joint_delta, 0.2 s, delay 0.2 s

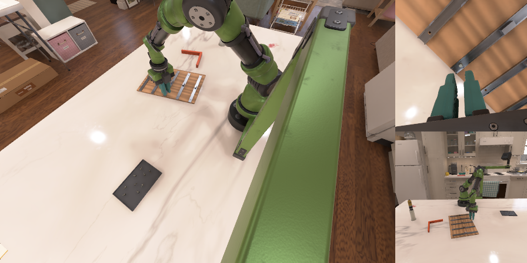R joints -54 41 -56 111 28 60 159, 388 71 44, 1 0 -100, -33 -94 0, 14. Camera 12 442 530, 24 -44 -87, -88 -48 0

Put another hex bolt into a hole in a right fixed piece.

R507463542498451483368511
